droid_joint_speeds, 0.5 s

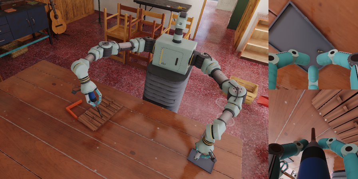R joints 97 36 -100 46 -87 98 -33, 652 -287 194, 6 44 -90, -98 -15 -14, 21, tips 0 -18 146, 17 9 146, -17 8 146. L joints 91 47 -112 68 -105 84 -26, 575 401 41, 0 0 -100, 93 -37 0, 15, tips 0 15 133, 13 -8 133, -13 -7 132. Torso joints 310. Base. Camera 1290 244 997, -71 -30 -64, -45 89 8

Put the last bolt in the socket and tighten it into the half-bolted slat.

[0.07, -0.01, 0.04, 0.72, -0.10, -0.23, 1.50, 0.96, 0.000, 0.000, 0.000, 0.000, 0.000, 0.000, 0.000, 0.000, 0.000, -0.03, -0.04, 0.05, -0.03, -0.04, 0.03, 1.41, 0.89, 0.000, 0.000, 0.000, 0.000, 0.000, 0.000, 0.000, 0.000, 0.000, 0.004, 0.000, 0.000, 0.000]
